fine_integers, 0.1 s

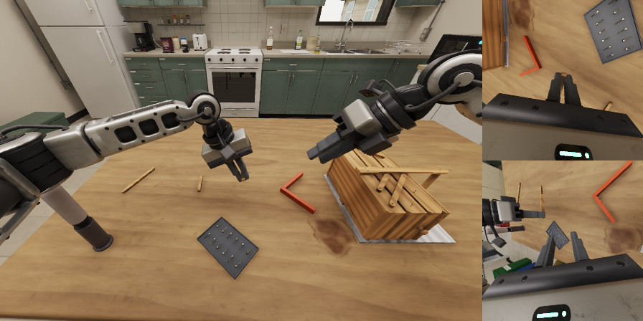R 430 -161 258, 23 55 -80, 28 -83 -49, 31. L 471 6 157, 1 -39 -92, -11 91 -39, 9. Base. Camera 126 2 484, 78 2 -62, 2 -100 0
43038,-16094,25789,-25355,-2822,-4034,3121,47059,559,15710,1672,-30675,6253,866,0,0,0

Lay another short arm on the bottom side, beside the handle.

43033,-11423,24998,-24721,-1793,-2752,3120,43417,569,18795,935,-29941,9016,0,-11,0,-2
